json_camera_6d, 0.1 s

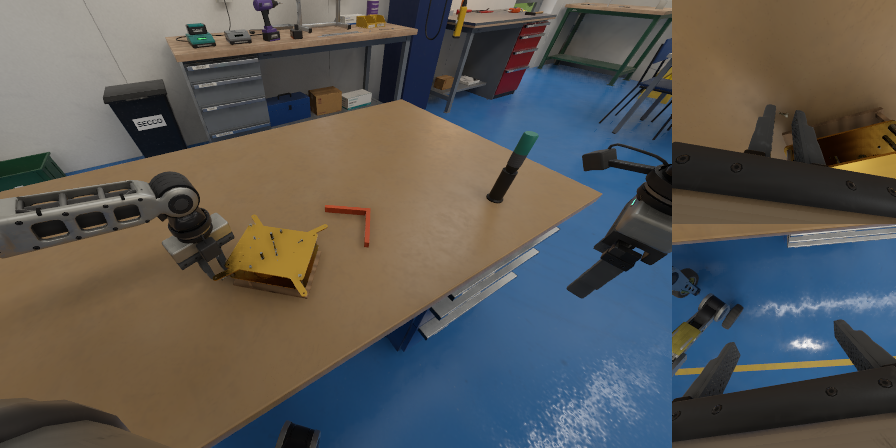R 382 62 372, 0 70 71, 78 -45 44, 108. L -266 100 561, 0 71 70, 67 -52 52, 20. Base. Head 14 45. Camera 501, 0 -71 -71
{"right": {"position": [0.382, 0.062, 0.372], "rotation": [-0.628, -0.552, 0.548, 0.778, -0.446, 0.442], "gripper": 0.108}, "left": {"position": [-0.266, 0.100, 0.561], "rotation": [-0.739, -0.474, 0.479, 0.674, -0.520, 0.525], "gripper": 0.020}, "base": [0.000, 0.000, 0.000], "head": [0.239, 0.786]}

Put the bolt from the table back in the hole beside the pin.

{"right": {"position": [0.382, 0.062, 0.372], "rotation": [-0.628, -0.552, 0.548, 0.778, -0.446, 0.443], "gripper": 0.108}, "left": {"position": [-0.263, 0.111, 0.570], "rotation": [-0.741, -0.474, 0.476, 0.672, -0.523, 0.525], "gripper": 0.030}, "base": [0.000, 0.000, 0.000], "head": [0.238, 0.786]}
